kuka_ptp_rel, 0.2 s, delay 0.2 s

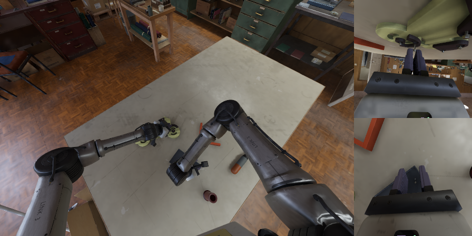R joints 70 12 -128 118 65 -104 22, 270 -138 35, 11 -64 -76, -99 -16 -1, 29. L joints 66 21 -104 89 43 -28 -148, 527 -47 50, 35 -60 -72, 87 50 0, 6. Torso joints 361. Base. Head -16 62. Camera 222 -17 731, 45 -13 -88, -27 -96 0

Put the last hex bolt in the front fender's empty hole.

R: GRIP(9.4)
L: PTP_REL {A1 -0.15, A2 -0.10, A3 -0.10, A4 -0.36, A5 -0.04, A6 0.28, A7 -0.09}
L: GRIP(0.5)
